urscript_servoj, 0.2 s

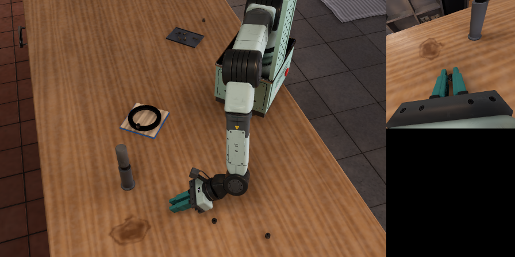R joints -100 77 8 80 -95 59 -29, 20 572 784, 72 42 -56, 50 -86 0, 15. Camera -339 1163 1928, 30 -59 -75, -89 -45 0
servoj([-1.7418, 1.3374, 0.1480, 1.4008, -1.6545, 1.0367, -0.5012])
rq_move(214)

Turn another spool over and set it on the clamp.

servoj([-1.6546, 1.2838, 0.2152, 1.4181, -1.5912, 0.9283, -0.6219])
rq_move(230)
